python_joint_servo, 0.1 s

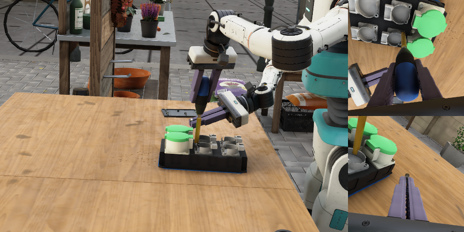R joints 31 31 -89 105 -47 -51 -110, 465 16 837, 84 45 -29, 53 -76 37, 3. L joints 67 56 -71 119 79 -71 -2, 442 143 954, 20 -37 -91, 89 46 1, 36. Torso joints 409. Base. Camera 337 1789 1363, 10 -96 -27, -99 -12 6
right.servo_j([0.532, 0.539, -1.550, 1.838, -0.814, -0.893, -1.917])
right.gripper.move(0.003)
left.servo_j([1.170, 0.981, -1.248, 2.080, 1.380, -1.236, -0.039])
left.gripper.move(0.036)
torso.move(0.409)
base.move(0.000, 0.000, 0.000)

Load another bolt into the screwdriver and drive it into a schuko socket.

right.servo_j([0.552, 0.545, -1.552, 1.859, -0.769, -0.889, -1.948])
right.gripper.move(0.000)
left.servo_j([1.176, 0.974, -1.249, 2.072, 1.393, -1.253, -0.039])
left.gripper.move(0.000)
